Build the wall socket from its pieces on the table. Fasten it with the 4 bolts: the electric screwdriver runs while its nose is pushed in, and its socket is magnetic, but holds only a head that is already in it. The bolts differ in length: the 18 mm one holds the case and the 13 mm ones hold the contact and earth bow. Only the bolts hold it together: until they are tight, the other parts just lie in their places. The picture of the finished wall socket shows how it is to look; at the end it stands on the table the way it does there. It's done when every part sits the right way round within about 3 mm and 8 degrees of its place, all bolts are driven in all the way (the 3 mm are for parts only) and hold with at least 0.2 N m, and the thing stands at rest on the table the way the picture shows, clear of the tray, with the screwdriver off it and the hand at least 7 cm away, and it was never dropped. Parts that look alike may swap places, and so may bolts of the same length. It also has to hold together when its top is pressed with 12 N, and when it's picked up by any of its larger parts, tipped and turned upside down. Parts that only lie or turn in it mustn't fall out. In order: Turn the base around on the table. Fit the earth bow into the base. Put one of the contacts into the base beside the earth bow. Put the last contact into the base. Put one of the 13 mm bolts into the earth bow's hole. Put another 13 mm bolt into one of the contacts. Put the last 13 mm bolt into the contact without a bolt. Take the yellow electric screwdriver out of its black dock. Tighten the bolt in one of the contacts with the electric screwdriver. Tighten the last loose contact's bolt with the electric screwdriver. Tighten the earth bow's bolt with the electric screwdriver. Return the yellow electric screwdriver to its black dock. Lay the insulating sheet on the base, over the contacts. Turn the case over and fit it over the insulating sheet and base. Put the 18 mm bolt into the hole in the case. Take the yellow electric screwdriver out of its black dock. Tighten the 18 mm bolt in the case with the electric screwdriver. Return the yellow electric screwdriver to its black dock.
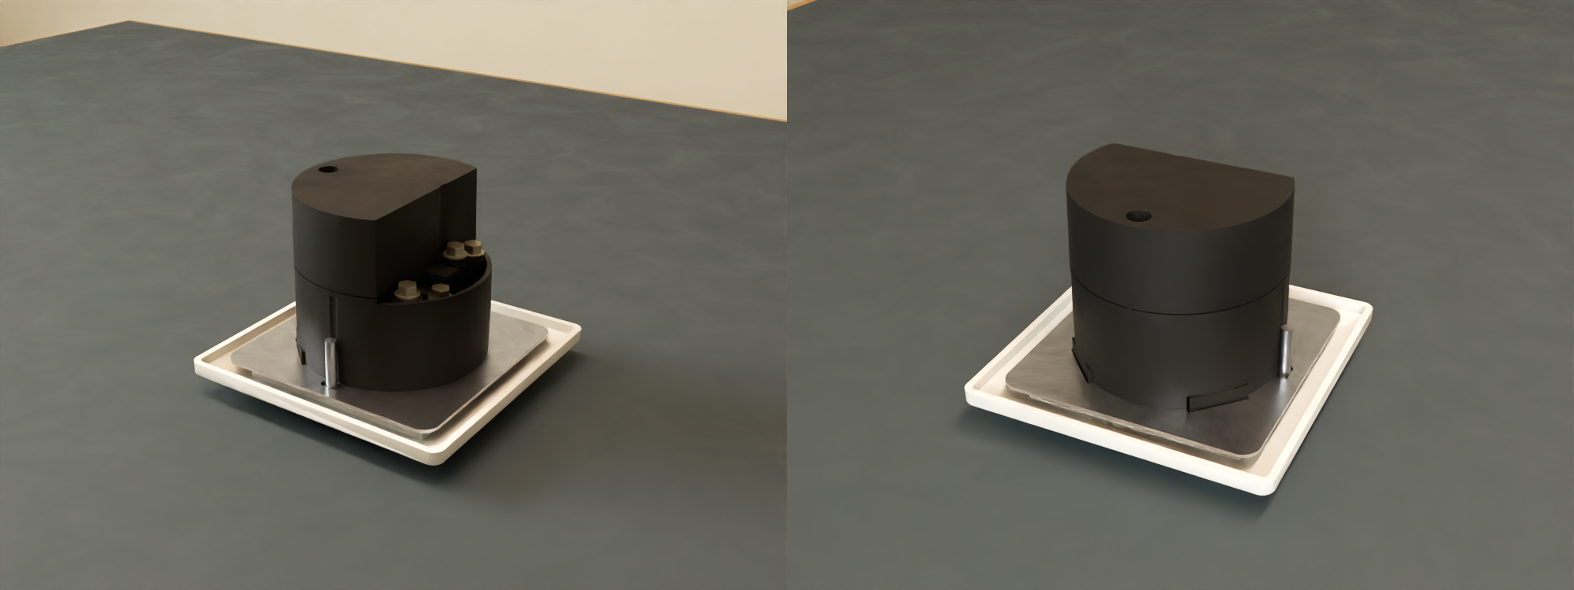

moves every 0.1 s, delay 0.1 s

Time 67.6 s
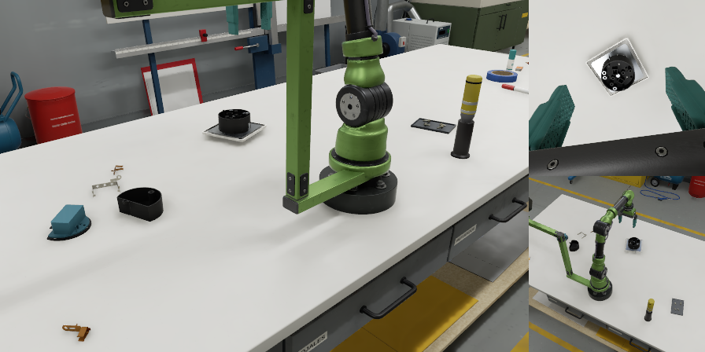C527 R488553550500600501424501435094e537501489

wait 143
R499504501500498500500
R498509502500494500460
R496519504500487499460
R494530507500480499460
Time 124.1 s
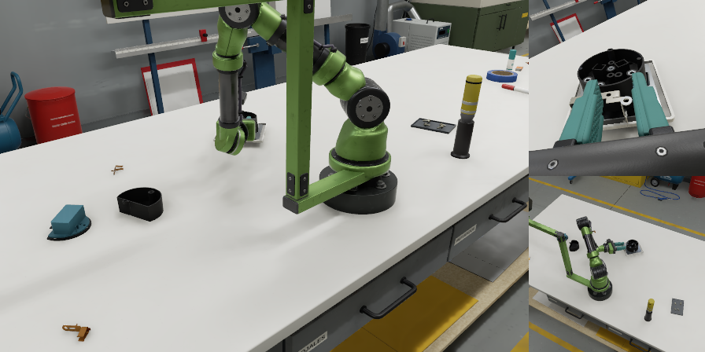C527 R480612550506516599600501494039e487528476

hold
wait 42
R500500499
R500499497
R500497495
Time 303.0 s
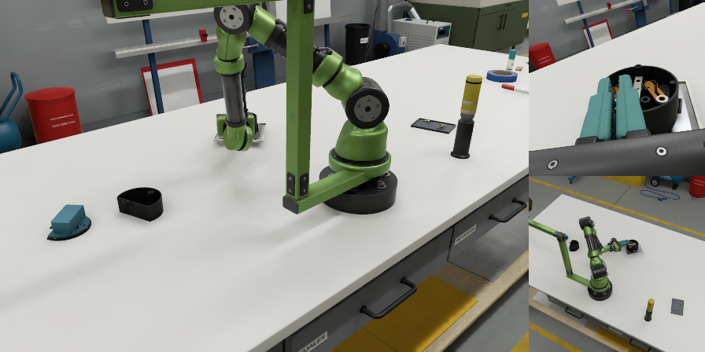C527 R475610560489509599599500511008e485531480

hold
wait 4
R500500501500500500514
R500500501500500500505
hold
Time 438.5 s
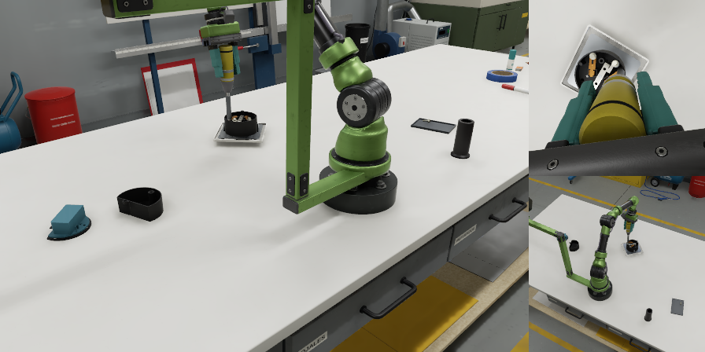C527 R472583559515597480418501443041e509517508

R501494500
R501490500
R503484500
R504485500
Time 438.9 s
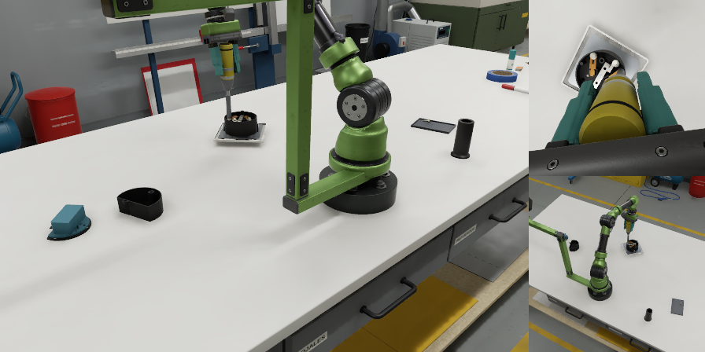C527 R472581559514597481418501443041e509517508

R505490500
R504494500
hold
hold
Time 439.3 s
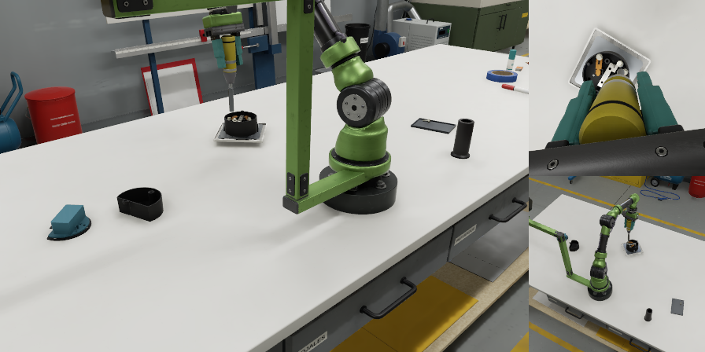C527 R474577559515597481418501443041e511515507

R500499500
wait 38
R501499499
R502500497502500502500
R504501495503500503500
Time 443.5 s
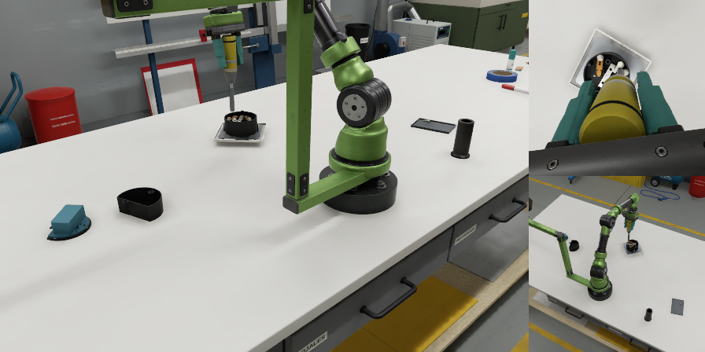C527 R475577559514597481418501443041e511515507

R508502491505500504500
R510503489506500506500
R510504487507500507500
R509505489506500505500
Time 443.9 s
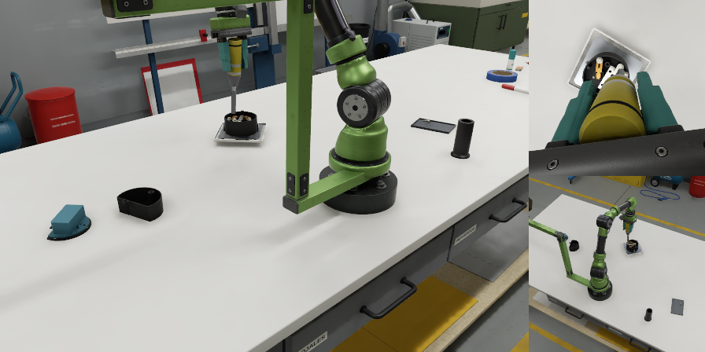C527 R478578555507599489418499443041e517509500

R506506493504500503500
R503505497502500502500
R501503499
R500501499
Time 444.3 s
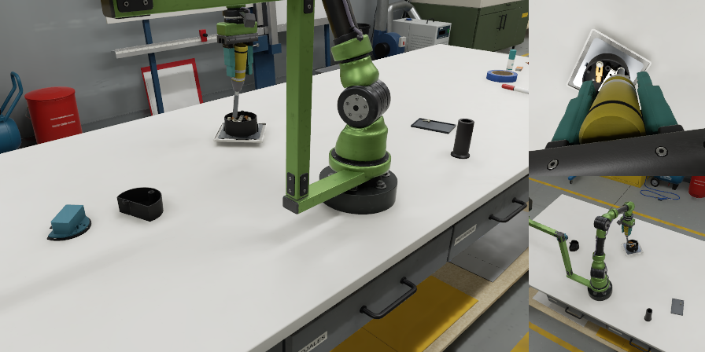C527 R480581552502600494418498443041e523505495

R500500500
hold
hold
hold
hold
R500499500
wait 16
R500500500
R500501500
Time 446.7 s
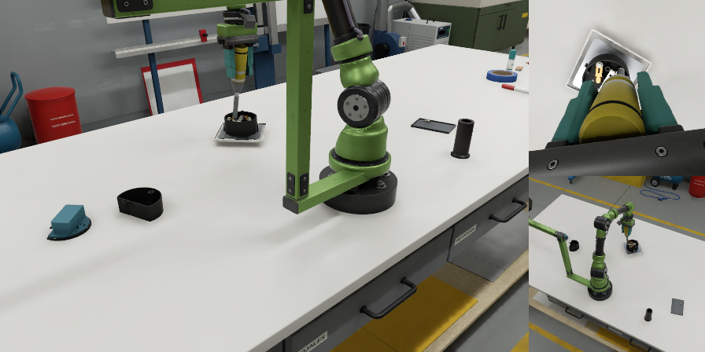C527 R480582552502600494418498443041e523505495

R500501500
R500501500
R500502500
R499502501
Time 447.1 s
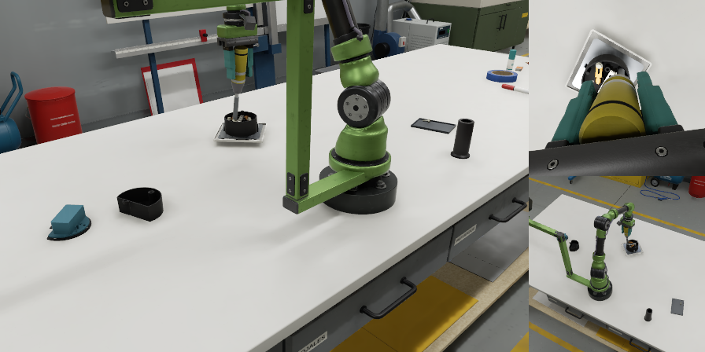C527 R480583552502600494418498443041e523505495

R499502501
R500501501
R500502500
R500502500
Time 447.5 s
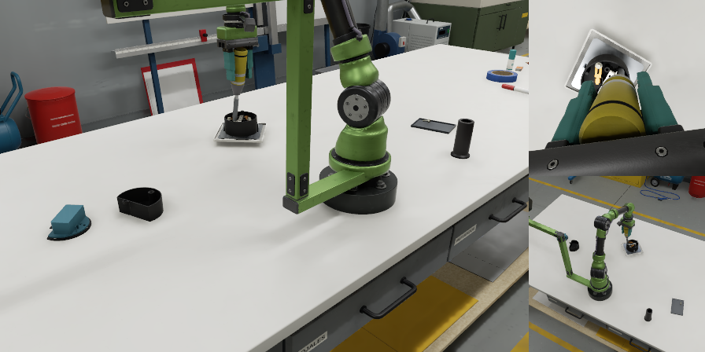C527 R480584552502600494418498443041e523505495

hold
R500502500
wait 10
R499501501
R498501502498500498500
R497501504497500498500
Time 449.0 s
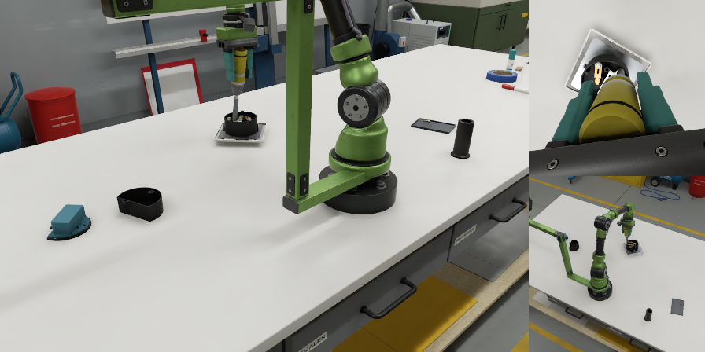C527 R480584552502600493418498443041e523505495

R497501504498500498500
R497501504498500497500
R497501504498500497500
R497501504498500497500
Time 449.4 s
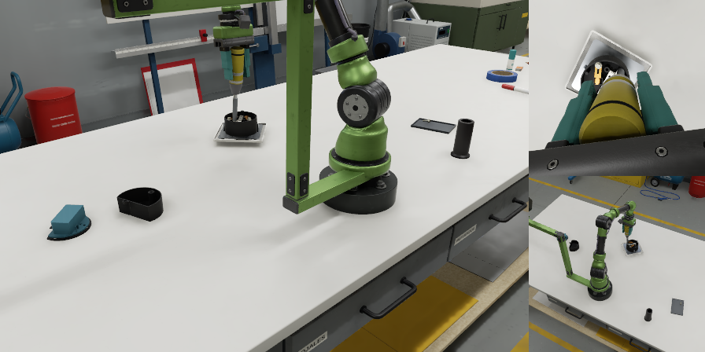C527 R479583554507599489418499443041e519508499

R497501504498500497500
R497501504497500497500
R497501504497500497500
R497501503498500497500
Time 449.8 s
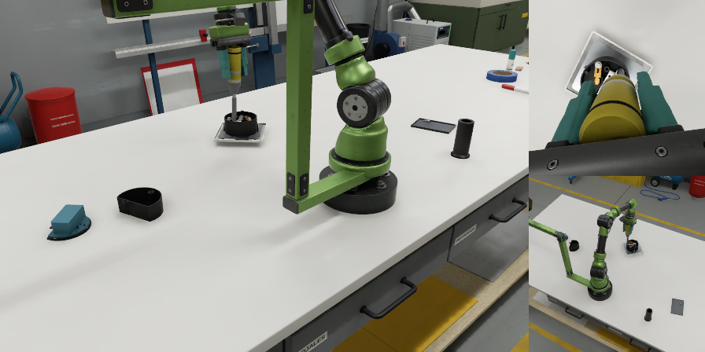C527 R477583555511598484418500443041e515511502

R497502503498500497500
R498501504497500498500
R499502503
hold
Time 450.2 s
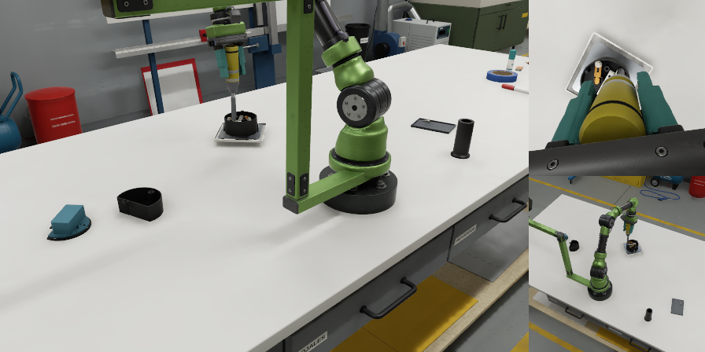C527 R476583557514597480418500443041e512514506

hold
R500502500
R500503500
hold
hold
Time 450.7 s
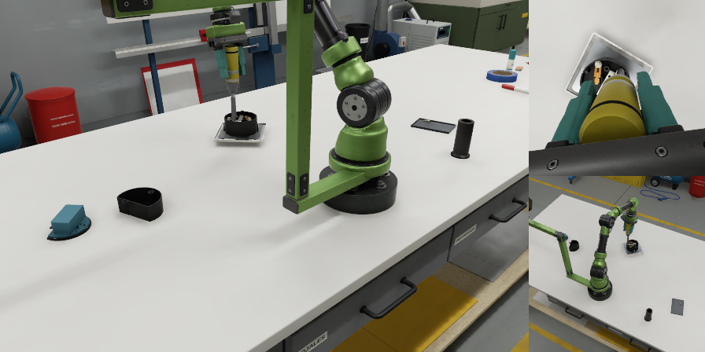C527 R476583557514597480418501443041e512514506

R500503500
hold
hold
R500503500
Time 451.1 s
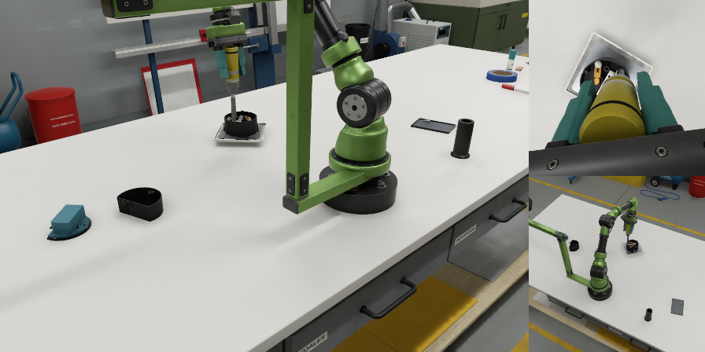C527 R476583557514597480418501443041e512514506

hold
R500503501
R500504501
hold
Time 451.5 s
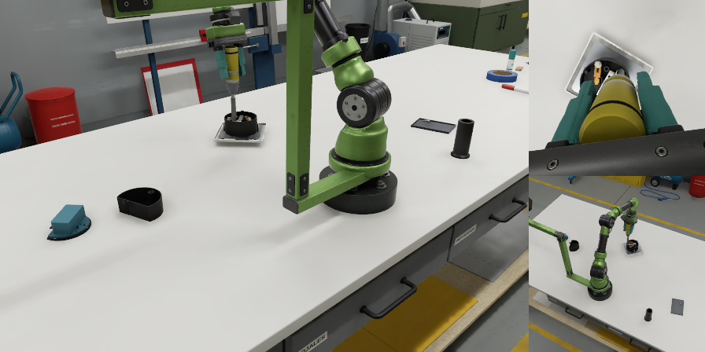C527 R476584557514597480418500443041e512514506

hold
hold
R500503500
hold
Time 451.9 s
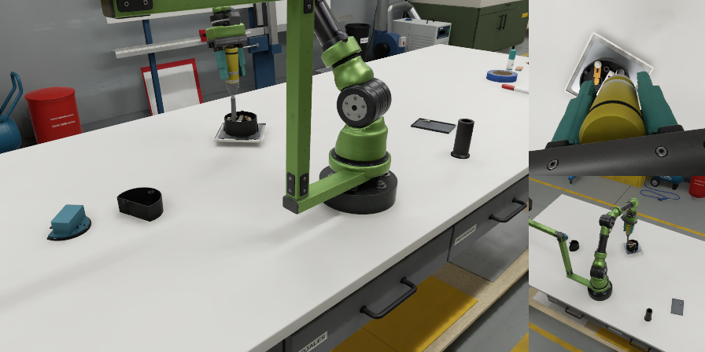C527 R476584557514597480418500443041e511514506

R500503500
hold
R500503500
hold
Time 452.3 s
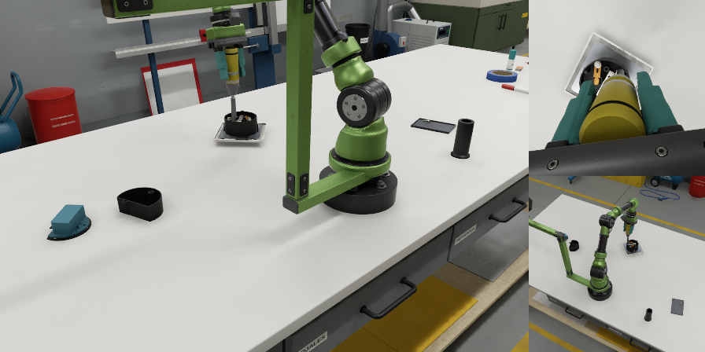C527 R476584557514597480418501443041e511514506

R500503500
hold
R500503500
hold
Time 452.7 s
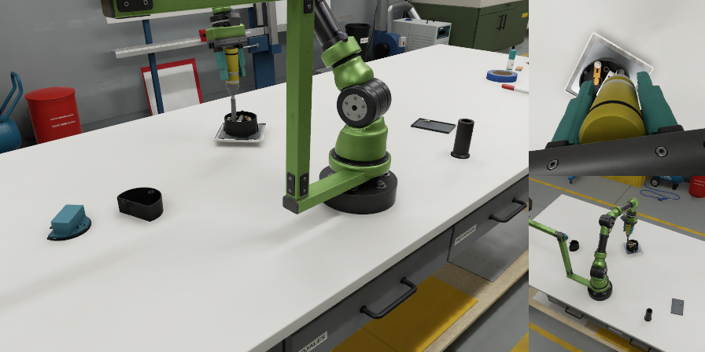C527 R476584557514597480418501443041e511514506

hold
hold
hold
hold
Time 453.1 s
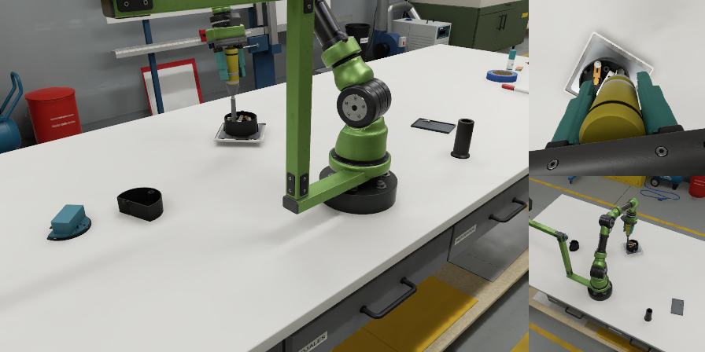C527 R476584557515597480418501442041e511514506

hold
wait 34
R500502501
R500500501
R500498500
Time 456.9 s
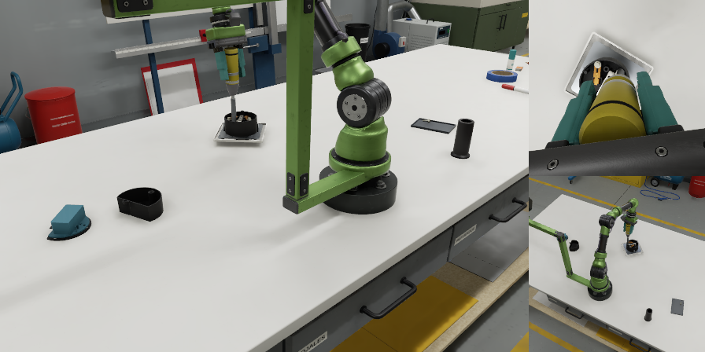C527 R476584557514597480418500443041e511514506

R500495500
R500491500
R501485500
R502482501
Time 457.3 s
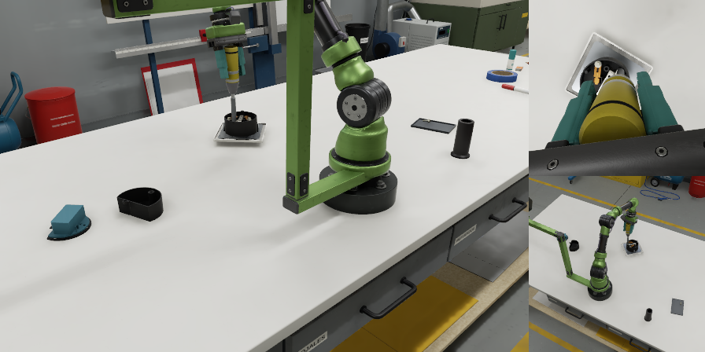C527 R476583557514597480418501443041e512514506

R505480503
R512480508500501499500
R520483514
R530488518500501500500
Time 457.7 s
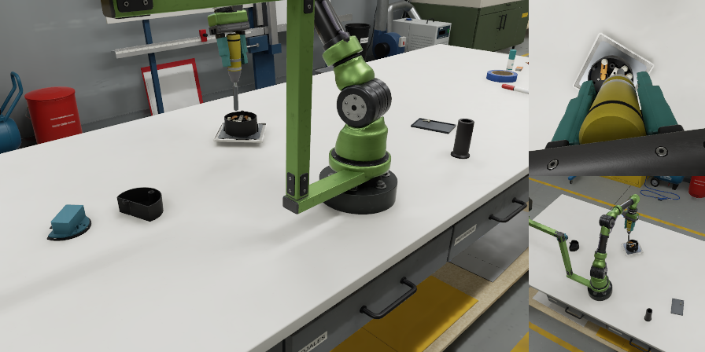C527 R479575558515597480417501444041e514513506

R538492521500502500500
R542494521500502500500
R544496521500502500500e511498505
R545497519500502500500
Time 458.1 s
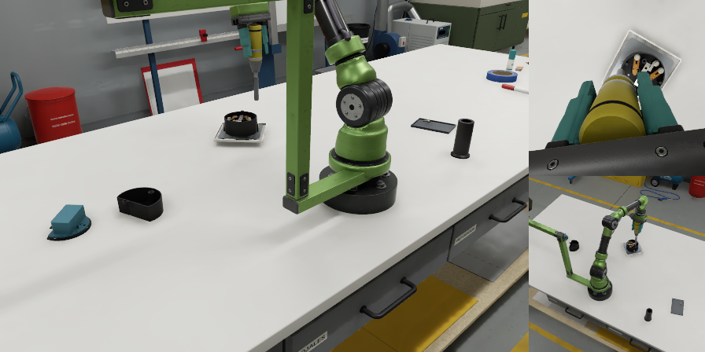C527 R494571567514597480416501446041e519512509

R546497517500502500500
R548496514501502500500
R548496512501502499500
R548496509500502499500
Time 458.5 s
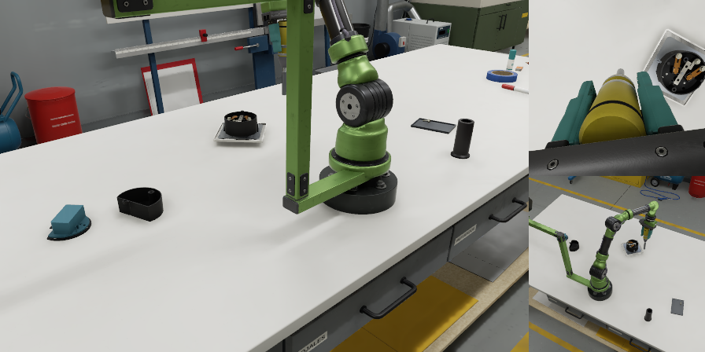C527 R514570575513597480414501448041e525511511

R549496507500502500500
R550496504500502500500
R550497502500502500500
R550497499500502500500
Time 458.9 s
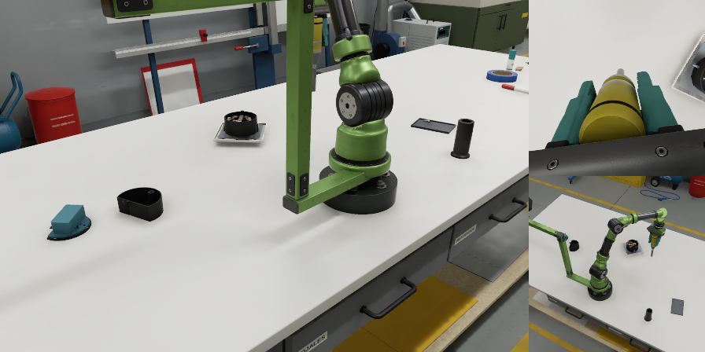C527 R535569578512597479413501451041e531510512

R550497496500503499500
R548497493
R547497491500502500500
R548498489500502500500
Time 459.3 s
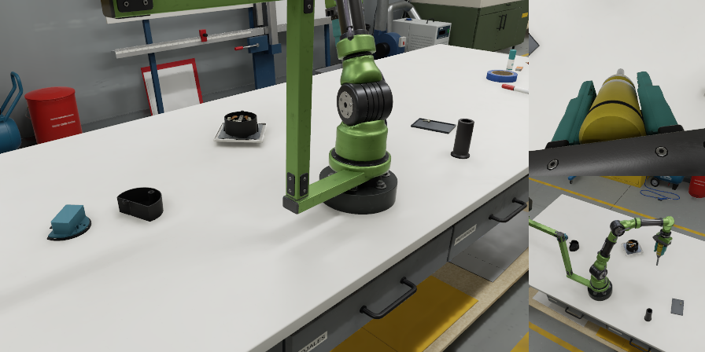C527 R557568576512597479411501454041e538508512

R548498486500502500500
R546498483500502500500
R544499481500503500500
R543498478
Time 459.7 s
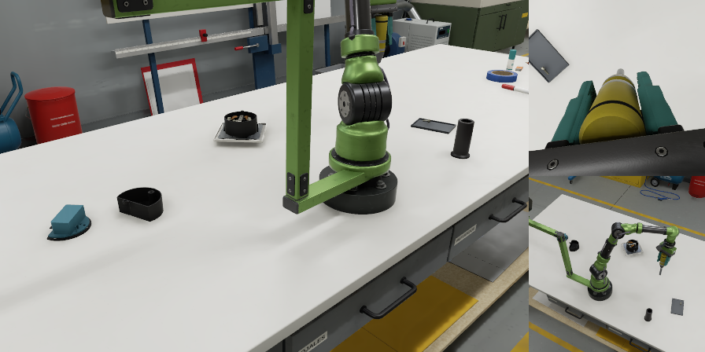C527 R578567570511597479410501457041e544507511

R543498476500502499500
R541498474500502499500
R538499473500502500500
R536499471500502500500
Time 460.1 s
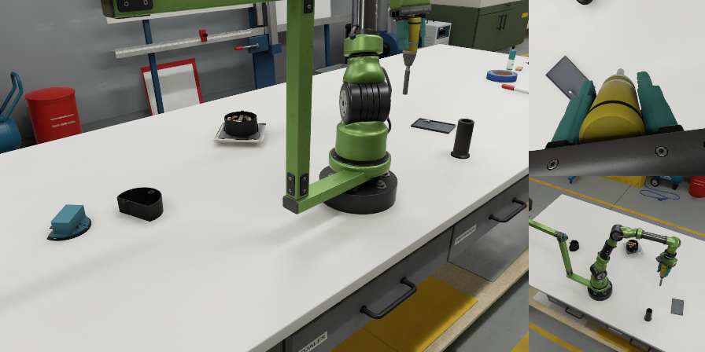C527 R596567560511597478408501460041e549505507

R536499468500503500500
R535499464
R534500461500502500500
R530502462499503499500
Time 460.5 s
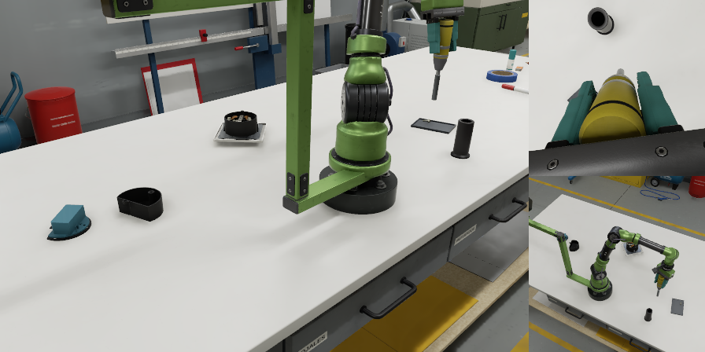C527 R612567546510597478407501463041e553504503

R527503464
R520506471500501500500
R513510479500501500500
R506516489500501500500
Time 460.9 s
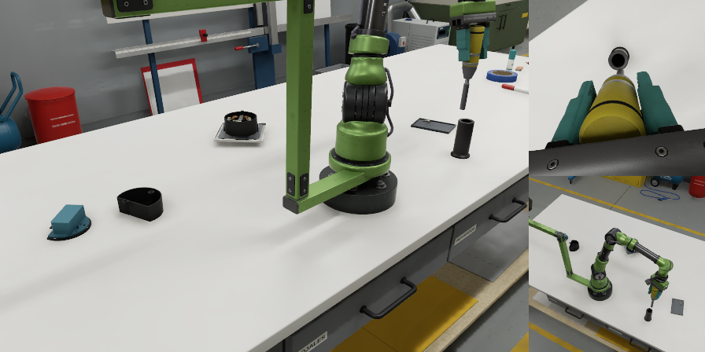C527 R624569531509597478406501466041e556503499

R502521496
R500527499
R500530500
R500531501
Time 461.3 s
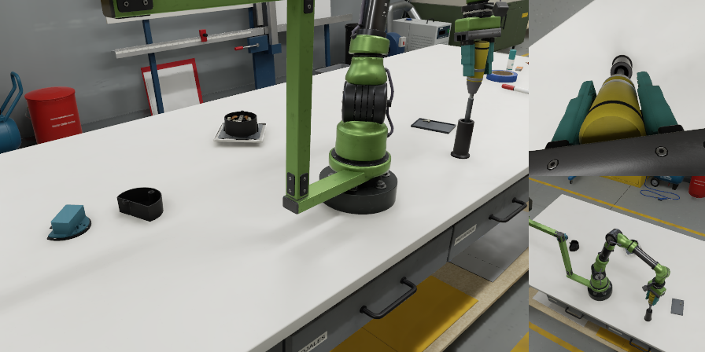C527 R626579527509597478406501466041e557503500

R500529501e502506515
R500524501
R500518500
R500511499
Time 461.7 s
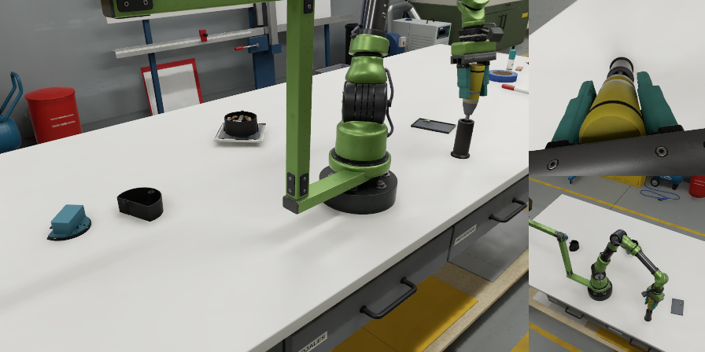C527 R626592528509597478406501466041e558506506

R499506500
hold
R500500500
hold
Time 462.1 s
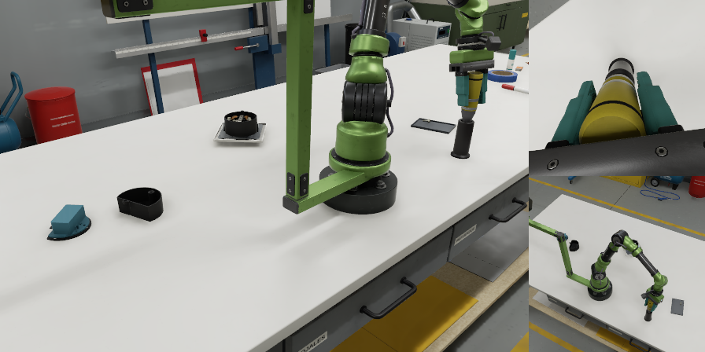C527 R626596528509597478406501467041e559506508

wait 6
R500501501
R500503501
R500504500
R500504500
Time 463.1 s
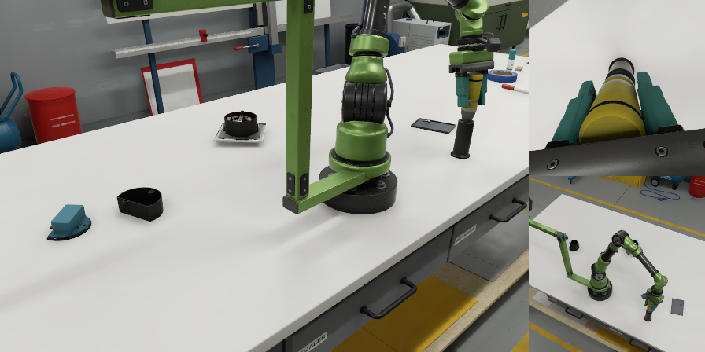C527 R626596528509597478406501467041e559507508

R500503500
R500502500
R500499500
hold
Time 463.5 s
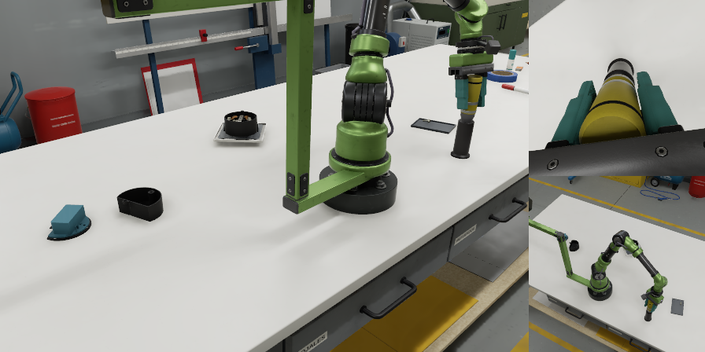C527 R625598528509597478406501467041e559507509

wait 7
R500500500500500500517
hold
hold
hold
hold
hold
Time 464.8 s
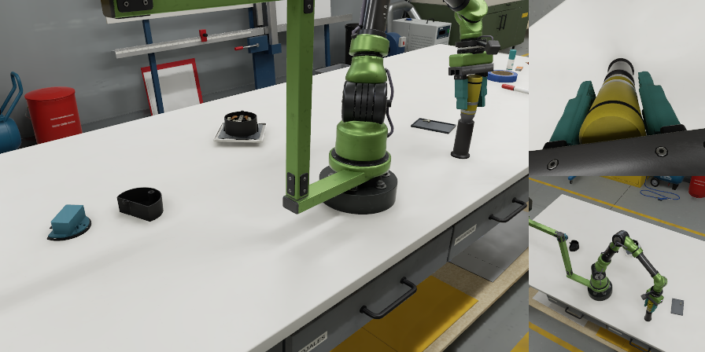C527 R625598528509597478406501467051e559507509

hold
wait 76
R500497501
R500493501
R499486502
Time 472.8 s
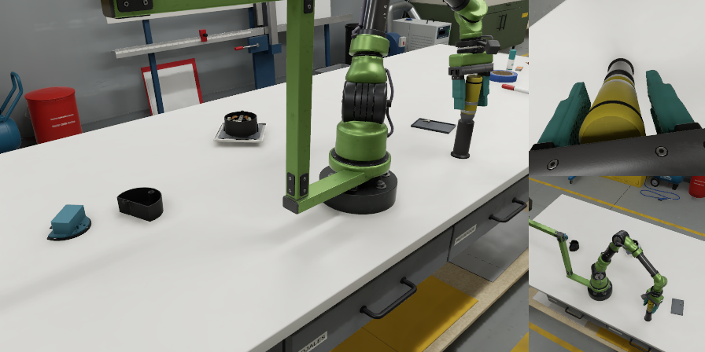C527 R625597528509597478406501467058e559507508

R499478503
R498470504499500500500
R496465504499501500536
R490464503497502500500
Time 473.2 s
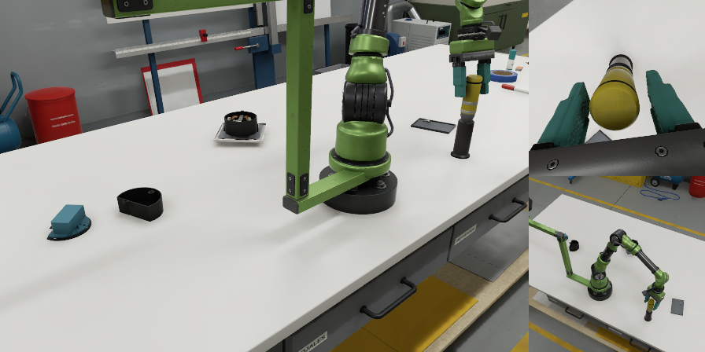C527 R625588529509597477406501466058e558505505

R482466501494502501500
R471472500490503501500
R462478498487505501500
R455483497486506502500
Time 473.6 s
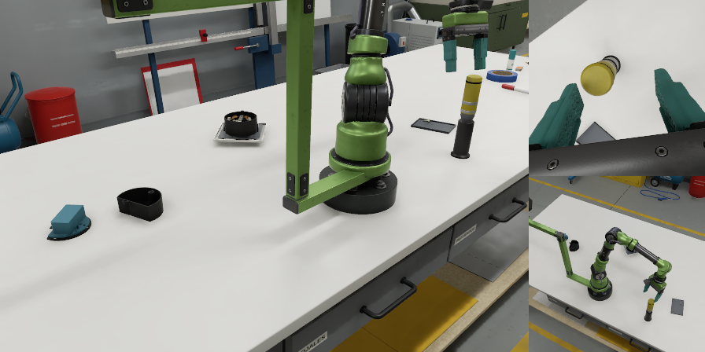C527 R617573530508595469405498470081e554503500

R451488497485506502500
R449492496485506502500
R449495495486506501500
R450498494487505501500
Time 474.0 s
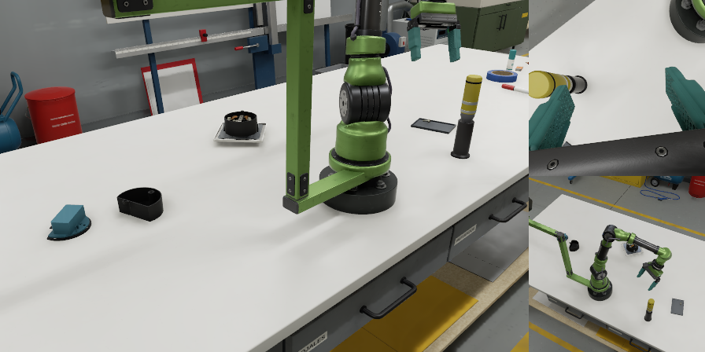C527 R597567528503586450403491479094e550502497

R450500493487505501500
R450501493488505501500
R450501493489505501500
R449501492490504501500
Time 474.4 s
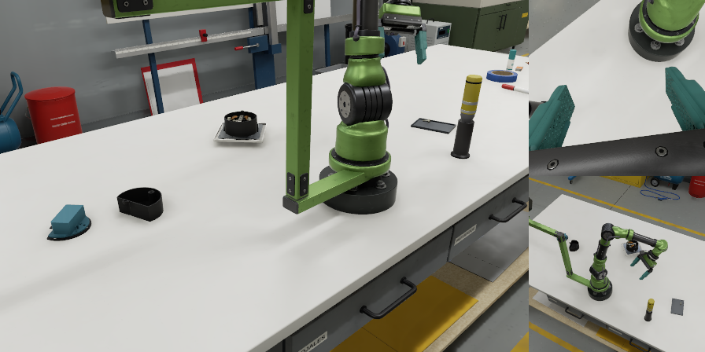C527 R575567526498576435401488488094e547501495

R449502491491504501500
R450503490491504501500
R449504489492503500500
R449505488493503500500
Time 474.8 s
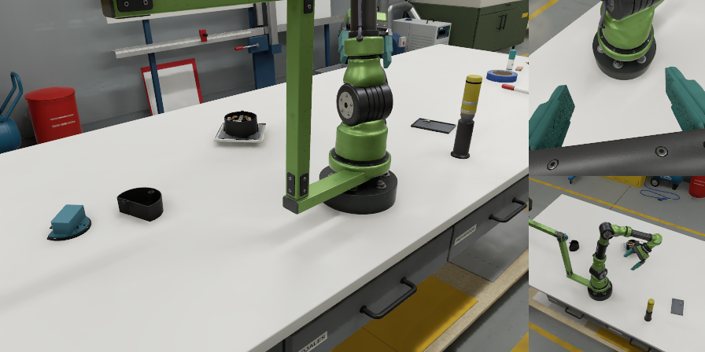C527 R554567522494567426401486496094e544501494

R450505487494503500500
R451506487495503500500
R451506487496502500500
R450507487497502500500
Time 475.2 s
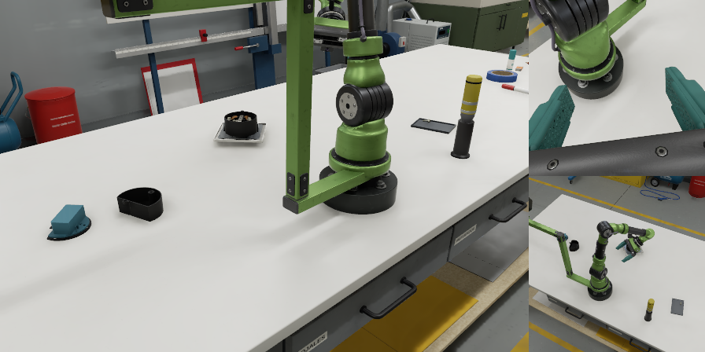C527 R532569517492560420401487501094e541501493

R450507486497502499500
R450508485498502499500
R450509484499502500500
R450509483499502500500
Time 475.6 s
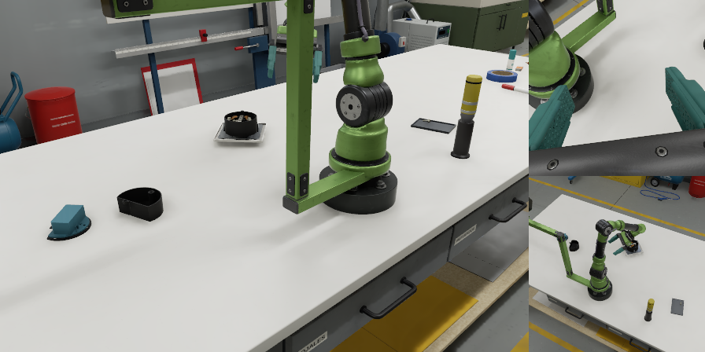C527 R511572510491556418401489503094e536502493

R451510483
R452511482500501499500e478505498
R453511482501501499500
R453511482502501499500
